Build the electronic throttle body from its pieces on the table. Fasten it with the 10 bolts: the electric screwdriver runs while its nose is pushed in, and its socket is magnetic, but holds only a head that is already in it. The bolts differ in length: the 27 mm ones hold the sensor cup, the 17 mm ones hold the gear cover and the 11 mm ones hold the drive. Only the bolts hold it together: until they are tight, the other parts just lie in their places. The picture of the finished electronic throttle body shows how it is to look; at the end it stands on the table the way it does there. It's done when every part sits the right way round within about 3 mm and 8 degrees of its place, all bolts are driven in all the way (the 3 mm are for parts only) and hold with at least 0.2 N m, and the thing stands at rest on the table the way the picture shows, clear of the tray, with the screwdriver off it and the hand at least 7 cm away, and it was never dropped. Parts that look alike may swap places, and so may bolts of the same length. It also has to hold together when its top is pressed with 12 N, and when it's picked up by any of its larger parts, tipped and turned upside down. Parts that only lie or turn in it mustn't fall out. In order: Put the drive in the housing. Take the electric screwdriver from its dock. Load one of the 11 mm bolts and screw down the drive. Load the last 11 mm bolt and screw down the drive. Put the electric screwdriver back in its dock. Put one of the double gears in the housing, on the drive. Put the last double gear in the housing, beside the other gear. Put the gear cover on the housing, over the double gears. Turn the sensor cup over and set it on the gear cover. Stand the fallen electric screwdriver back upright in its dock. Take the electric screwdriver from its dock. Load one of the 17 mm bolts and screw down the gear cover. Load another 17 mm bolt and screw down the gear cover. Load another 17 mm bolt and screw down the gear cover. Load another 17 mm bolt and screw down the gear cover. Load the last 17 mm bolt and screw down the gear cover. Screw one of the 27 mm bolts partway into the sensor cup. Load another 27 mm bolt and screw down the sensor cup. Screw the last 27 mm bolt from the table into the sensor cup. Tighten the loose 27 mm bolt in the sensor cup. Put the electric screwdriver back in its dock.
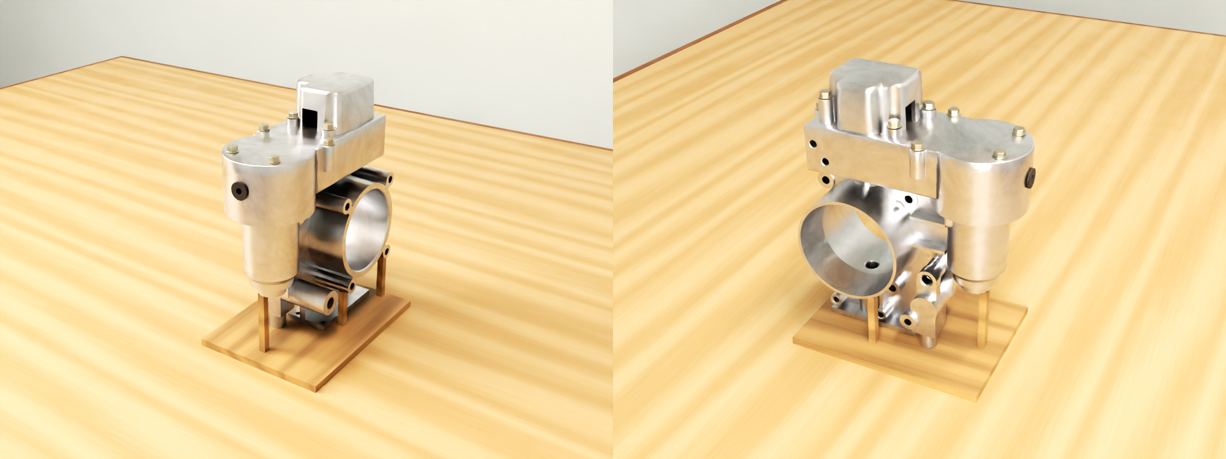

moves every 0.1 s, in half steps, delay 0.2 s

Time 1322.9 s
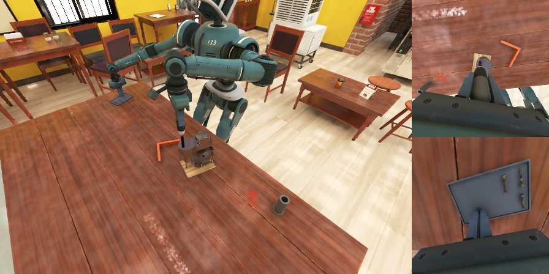C544 R340691556501600500445501417003e405619588 L476611382498600499463500593030e548570401

L500512500
L500516500
hold
L499510498
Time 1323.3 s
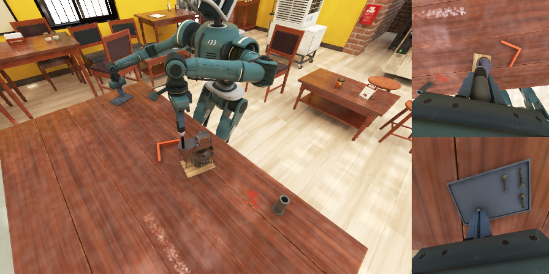C544 R340691556501600500445500417003e405619588 L476613383498600499463501593030e549571401

L499512498
hold
hold
L499512498
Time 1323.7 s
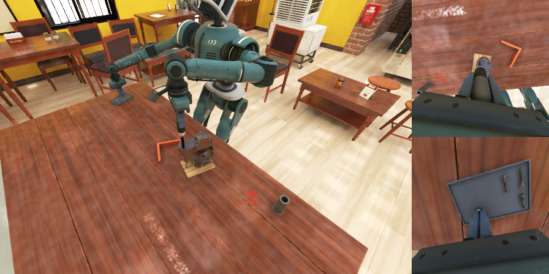C544 R340691556501600500445500417003e405619588 L476613383498600499463500593030e549571401

L499514498
hold
hold
hold
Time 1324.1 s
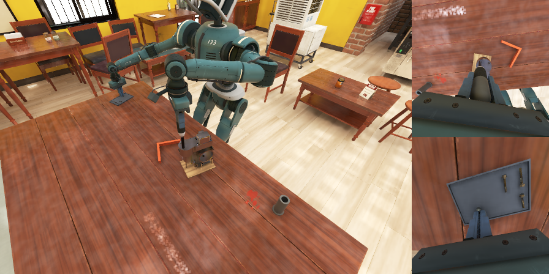C544 R340691556501600500445500417003e405619588 L476613383498600499463500593030e549571401

hold
L499514498
hold
hold
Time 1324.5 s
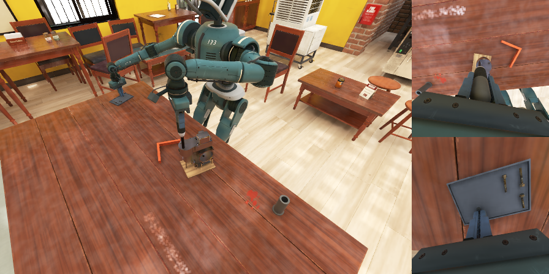C544 R340691556501600500445500417003e405619588 L476614383498600499463500593030e549571401

hold
L499514498
hold
hold
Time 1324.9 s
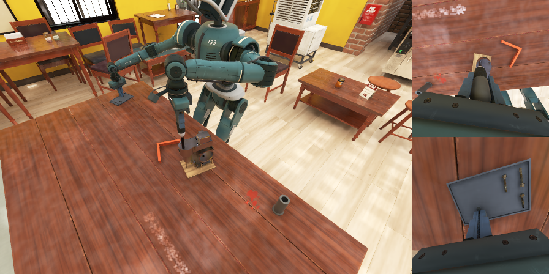C544 R340691556501600500445500417003e405619588 L476614383498600499463500593030e549571401

L499514498
hold
hold
L499514498
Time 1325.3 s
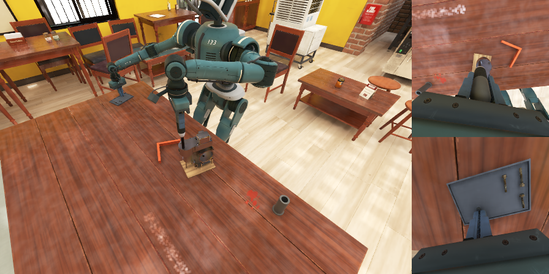C544 R340691556501600500445500417003e405619588 L476614383498600499463500593030e549571401

hold
L499514498
hold
L499514498
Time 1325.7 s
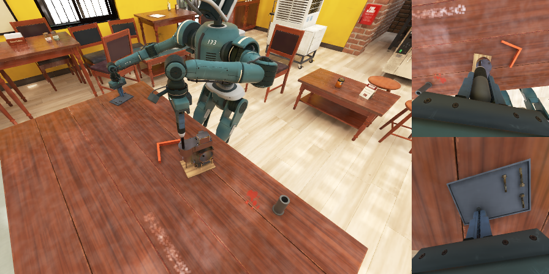C544 R340691556501600500445500417003e405619588 L476614383498600499463500593030e549572401

hold
L499514498
hold
L499514498
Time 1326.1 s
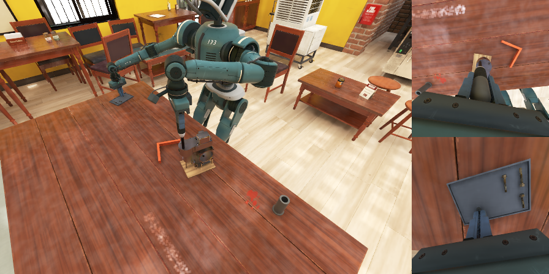C544 R340691556501600500445500417003e405619588 L476614383498600499463500593030e549572401

hold
L499514498
hold
L499514498
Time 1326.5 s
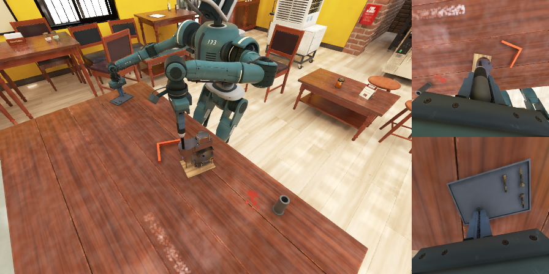C544 R340691556501600500445500417003e405619588 L476614383498600499463500593030e549572401

hold
L499516498
hold
L499514498
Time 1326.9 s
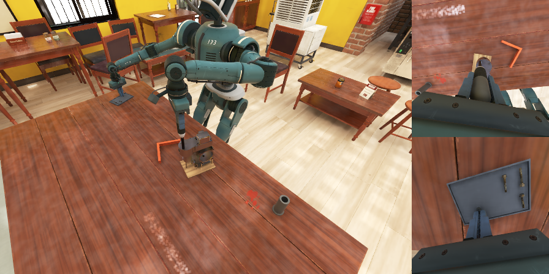C544 R340691556501600500445500417003e405619588 L476615383498600499463500593030e549572401

hold
L499514498
hold
L499514498
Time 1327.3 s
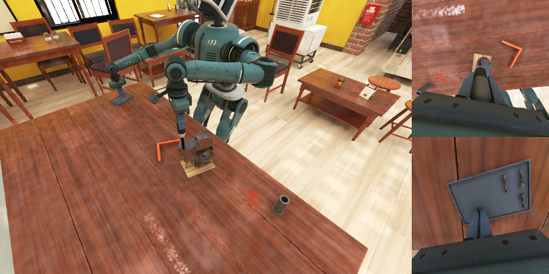C544 R340691556501600500445500417003e405619588 L476615383498600499463501593030e549572401

hold
L499514498
hold
L499516498
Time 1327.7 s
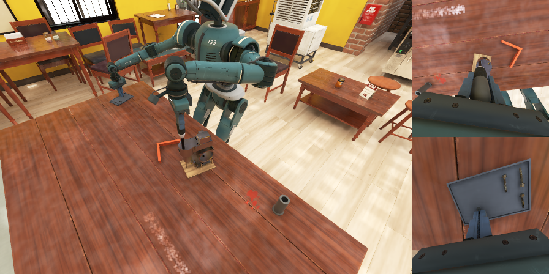C544 R340691556501600500445500417003e405619588 L476615383498600499463501593030e549572401

hold
hold
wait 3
Le480618487
Re501500502
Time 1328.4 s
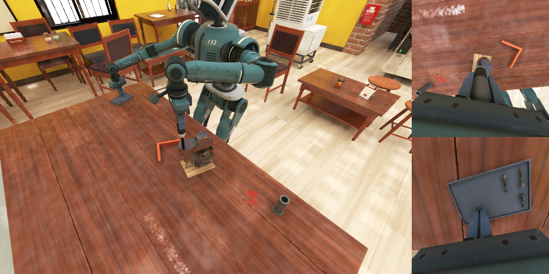C544 R340691556501600500445500417003e405619588 L476615383498600499462500593030e549572401

hold
L503516495
hold
hold
